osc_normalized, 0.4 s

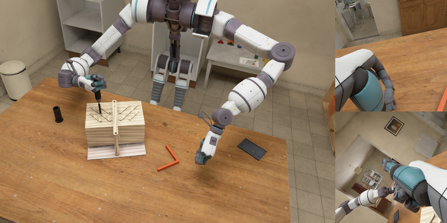R 586 -160 364, -58 81 4, 82 58 4, 0, tips 84 117 98, 32 46 78, 7 43 69. L 724 360 117, 10 -31 -94, -97 -23 -3, 0, tips 24 -49 133, 28 -65 135, 9 -55 82. Base. Camera 1587 381 1150, -74 -17 -65, -29 95 8

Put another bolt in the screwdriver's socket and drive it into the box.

[-0.005, 0.060, 0.101, -0.005, 0.001, 0.019, 1.00, 0.000, 0.000, 0.000, 0.000, 0.000, 0.000, 0.000, 0.000, 0.000, 0.091, -0.531, 0.128, -0.225, 0.027, -0.117, 1.00, 0.000, 0.000, 0.000, 0.000, 0.000, 0.000, 0.000, 0.000, 0.000, 0.000, 0.000, 0.000]
